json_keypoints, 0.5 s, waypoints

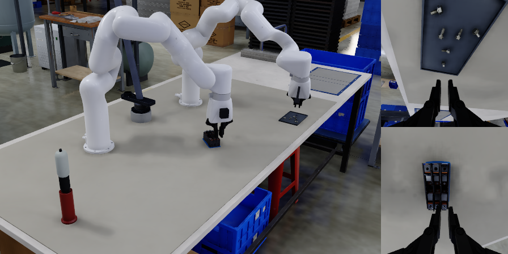R 452 -22 72, -1 0 -100, 60 80 0, 14. L 583 516 71, -10 33 -94, -96 -28 0, 13. Camera 1234 -1352 788, -52 75 -41, 82 58 2
{"right": {"points": [453.1, -22.0, 191.8, 441.5, -35.2, 71.9, 462.0, -8.0, 71.7]}, "left": {"points": [595.1, 476.7, 183.3, 567.3, 511.6, 70.7, 599.1, 520.9, 70.6]}}

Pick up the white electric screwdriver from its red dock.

{"right": {"points": [453.7, -21.8, 227.1, 442.2, -34.9, 107.2, 462.7, -7.8, 107.0]}, "left": {"points": [595.0, 476.9, 183.4, 567.3, 511.7, 70.8, 599.1, 521.0, 70.7]}}
